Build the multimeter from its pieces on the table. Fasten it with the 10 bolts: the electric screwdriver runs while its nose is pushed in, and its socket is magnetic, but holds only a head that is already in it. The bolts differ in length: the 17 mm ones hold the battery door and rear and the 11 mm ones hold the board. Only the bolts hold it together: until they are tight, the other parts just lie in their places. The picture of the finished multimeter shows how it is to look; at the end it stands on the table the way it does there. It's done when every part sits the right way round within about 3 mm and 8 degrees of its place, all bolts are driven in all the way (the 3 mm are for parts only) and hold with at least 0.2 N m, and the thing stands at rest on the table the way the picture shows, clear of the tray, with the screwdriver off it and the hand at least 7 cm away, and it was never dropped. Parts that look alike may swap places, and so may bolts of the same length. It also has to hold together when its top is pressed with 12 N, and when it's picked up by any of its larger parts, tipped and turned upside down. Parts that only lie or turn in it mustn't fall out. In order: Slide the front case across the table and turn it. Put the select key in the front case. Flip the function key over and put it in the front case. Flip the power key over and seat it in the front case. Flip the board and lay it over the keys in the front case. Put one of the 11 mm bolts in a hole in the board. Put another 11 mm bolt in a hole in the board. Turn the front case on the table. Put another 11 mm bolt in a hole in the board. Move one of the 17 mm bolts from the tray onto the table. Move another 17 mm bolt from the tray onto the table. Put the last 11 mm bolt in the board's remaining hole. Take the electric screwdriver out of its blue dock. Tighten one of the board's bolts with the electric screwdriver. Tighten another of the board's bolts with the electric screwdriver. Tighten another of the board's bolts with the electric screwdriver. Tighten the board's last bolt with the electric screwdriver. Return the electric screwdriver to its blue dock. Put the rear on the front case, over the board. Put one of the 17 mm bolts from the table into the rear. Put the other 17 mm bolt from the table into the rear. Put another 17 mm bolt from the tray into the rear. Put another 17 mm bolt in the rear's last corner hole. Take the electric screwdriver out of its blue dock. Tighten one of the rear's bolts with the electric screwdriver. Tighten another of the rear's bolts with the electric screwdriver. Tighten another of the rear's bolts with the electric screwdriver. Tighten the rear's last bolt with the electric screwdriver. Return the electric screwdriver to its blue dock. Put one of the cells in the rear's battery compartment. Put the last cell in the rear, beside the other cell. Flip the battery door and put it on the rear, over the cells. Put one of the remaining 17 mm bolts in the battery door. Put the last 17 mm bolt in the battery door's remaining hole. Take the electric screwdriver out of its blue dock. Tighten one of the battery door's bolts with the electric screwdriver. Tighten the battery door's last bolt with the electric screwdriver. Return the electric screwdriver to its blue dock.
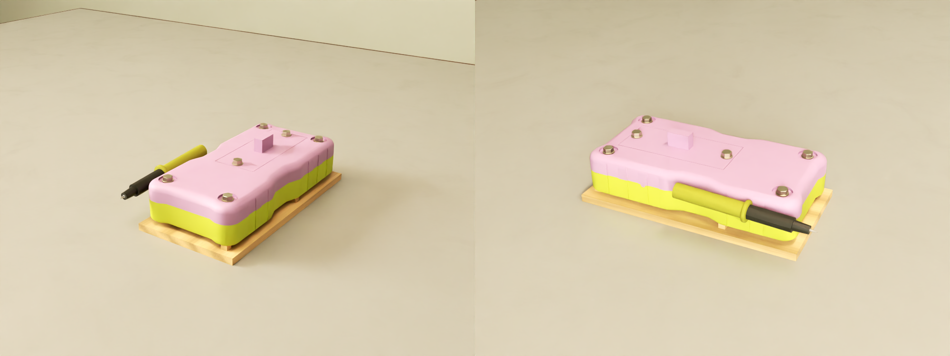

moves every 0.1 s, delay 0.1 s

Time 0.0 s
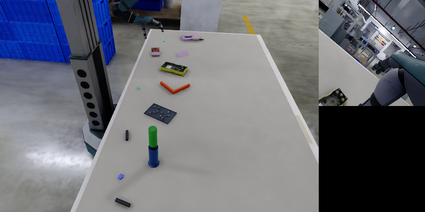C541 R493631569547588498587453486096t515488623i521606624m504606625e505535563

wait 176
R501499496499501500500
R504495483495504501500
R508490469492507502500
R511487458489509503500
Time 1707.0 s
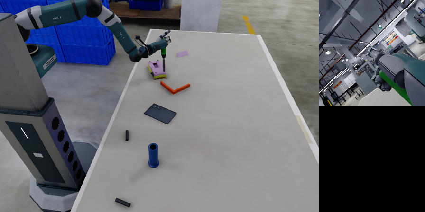C541 R513638570547495588585475453000t568594580i522541575m505539573e422577517

R491518527483499496500
R491519526483498496500
R494516519488499497500
R497507509494499498500
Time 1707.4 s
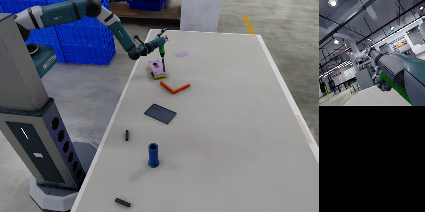C541 R509645583545516588583457465000t568594580i522541575m505539573e420579522

R499500501i500501493m500502492
R500496499
R501492497503500501500
R502483493505500501500
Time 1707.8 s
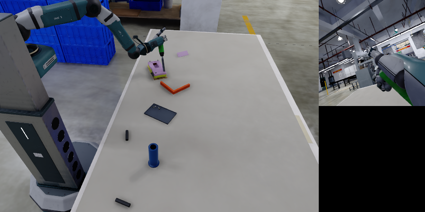C541 R508647585545520587583454468000t568594580i522540575m505539573e419579523

R503478486508501503500
R505478479511501504500
R507480476514501505500
R508481475516501505500
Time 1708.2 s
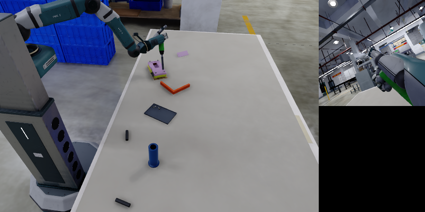C541 R509640581546513588584459463000t568594580i522540575m505538572e420574520

R508481474516501505500
R509480474516501504500
R508483476514501504500
R507486480512501503500
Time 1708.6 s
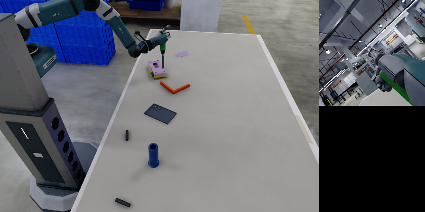C541 R513630569547494588585477453000t568594580i522540575m505538572e421570516

R505489486508500502500
hold
hold
R500500500500500500500
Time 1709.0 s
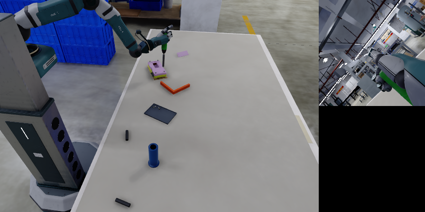C541 R515626563548484586585485450000t568594580i522540574m505538572e422568513

hold
hold
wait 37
R499500502
R493501513502497500500
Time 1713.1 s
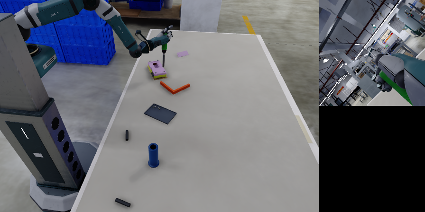C541 R515626563548483586585485450000t568594580i522540574m505538572e422568513

R486502527505494500500
R480503539507492499500
R477504544508490499500
R477504542508490499500
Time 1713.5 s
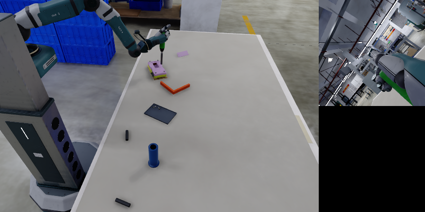C541 R510627573541477588589488455000t568594580i522540574m505538572e421571518

R480503537507491500500
R487501523504495500500
R494500510
R498499502500500500500
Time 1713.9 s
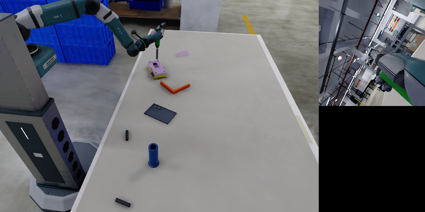C541 R502628587531468590593491465000t568594580i522540574m505538572e418577525

R499499501
hold
Rm500502492
hold
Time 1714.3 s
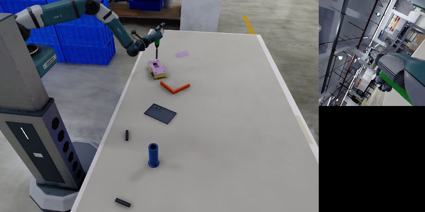C541 R502628588530468590593491465000t568594580i522540574m505538572e418577525

hold
hold
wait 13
R500501501500500499500
R500506502501500497500
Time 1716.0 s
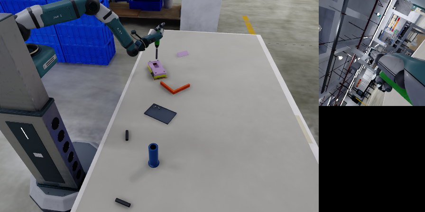C541 R502628588530468590593491465000t568594580i522540574m505538571e418577525

R500508502501500496500
R500507501
R500503500500500499500
R500501500
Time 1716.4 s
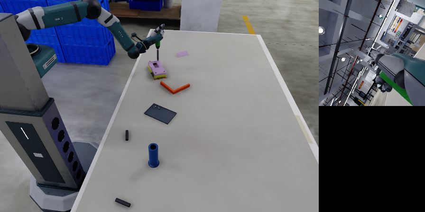C541 R502631588529465589593488465000t568594580i522540574m505538571e418583526

R500501501
hold
R499500502
R499500502
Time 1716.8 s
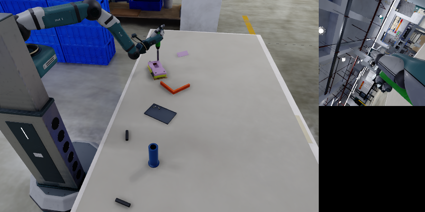C541 R502631589529465589593487465000t568594580i522540574m505538571e418584526

R500501503
hold
R499501502
R499501502500500500500
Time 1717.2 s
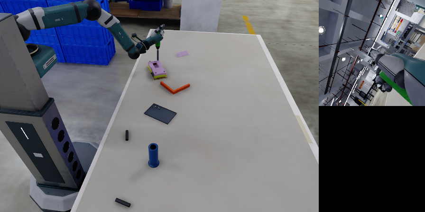C541 R502631589529465589593487465000t568594580i522540574m505538571e418584526

R500501502
R500501502
R500502505499500500500
R500503510495500500500
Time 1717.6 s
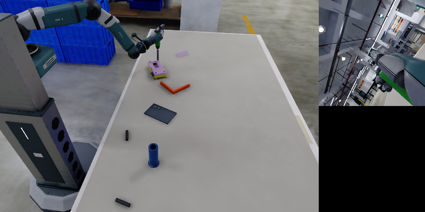C541 R502631590529466590593487465000t568594580i522540574m505538571e418584526

R501503513492501500500
R502504514491501500500
R502504512492501500500
R502504509494500500500
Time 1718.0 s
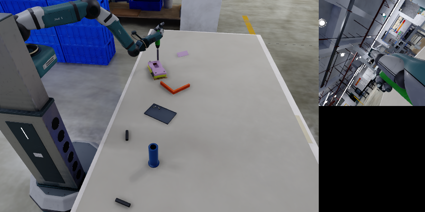C541 R502632595529474592593484466000t568594580i522540574m505538571e417583528

R501501506496500500500i501501493
hold
R500500501
Ri500501493
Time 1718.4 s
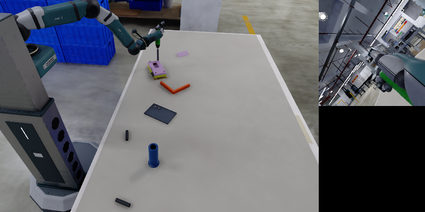C541 R503634599530481594592481467000t568594580i522540574m505538571e416582529

hold
hold
R500501500
R500502500
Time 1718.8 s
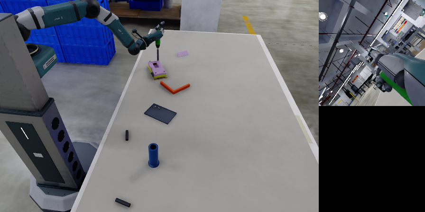C541 R503634599530481594592481467000t568594580i522540574m505538571e416582529

hold
R500503500
R500504500
hold
hold
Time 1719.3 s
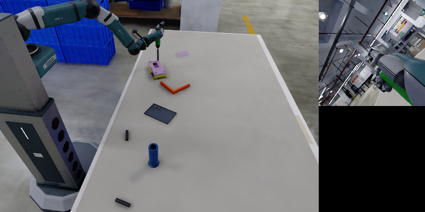C541 R503634599530482594592481467000t568594580i522540574m505538571e416583529

R499504500
hold
R500504500
hold
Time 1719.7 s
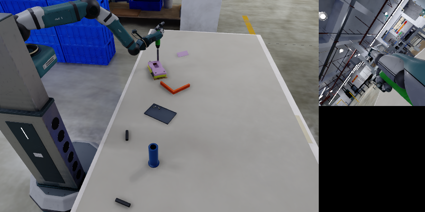C541 R502634599530482594592481467000t568594580i522540574m505538571e416583529

hold
hold
hold
hold
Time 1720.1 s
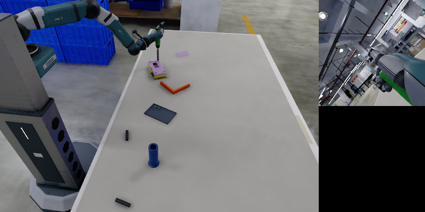C541 R503634599530482594592481467000t568594580i522540574m505538571e416583529

hold
hold
hold
R500504500
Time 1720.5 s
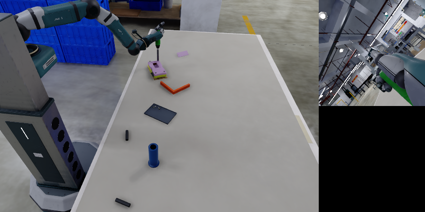C541 R503635599530482594592481467000t568594580i522540574m505538571e416583529

hold
R500505499
hold
hold
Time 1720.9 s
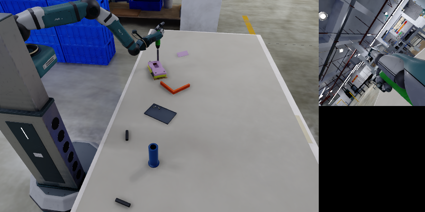C541 R503635599530482594592481467000t568594580i522540574m505538571e416583529

R500505500
hold
R500505500
R500505499
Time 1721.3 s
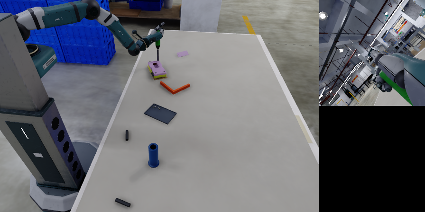C541 R503635599530482594592481467000t568594580i522540574m505538571e416584529

hold
R500506499
hold
hold
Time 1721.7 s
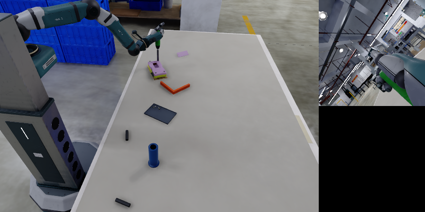C541 R502636599530482594592481467000t568594580i522540574m505538571e416584529

R501506499
hold
R500507499
hold
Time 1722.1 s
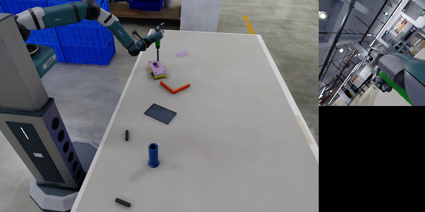C541 R503636599530482594592481467000t568594580i522540574m505538571e416584529

R500507499
hold
R501507499
R501508499
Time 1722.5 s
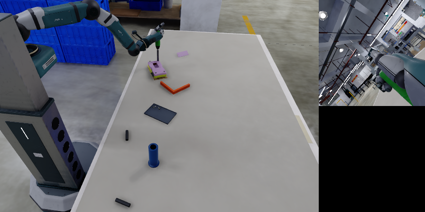C541 R502636599530482594592481467000t568594580i522540574m505538571e416584529

hold
hold
R500508499
hold
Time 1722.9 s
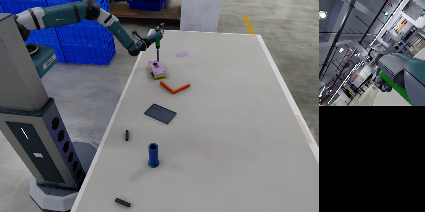C541 R503636599530483594592481467000t568594580i522540574m505538571e416585529

R501508498
hold
hold
hold
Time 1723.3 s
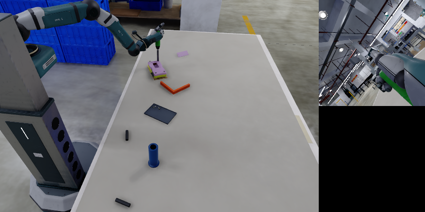C541 R503636599530483594592481467000t568594580i522540574m505538571e416585529

hold
hold
hold
Rm500503492
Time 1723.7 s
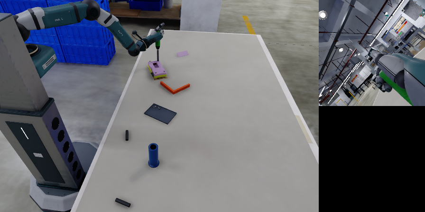C541 R503637599530483594592481467000t568594580i522539574m505537571e416585529

Ri501501493
hold
hold
Ri500501493
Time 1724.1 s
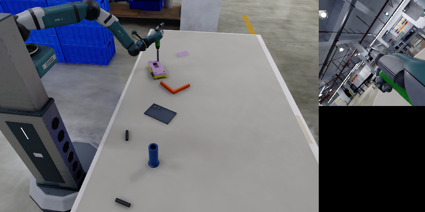C541 R502637599530484594592480467000t568594580i522539574m505537571e416585529

hold
hold
hold
hold
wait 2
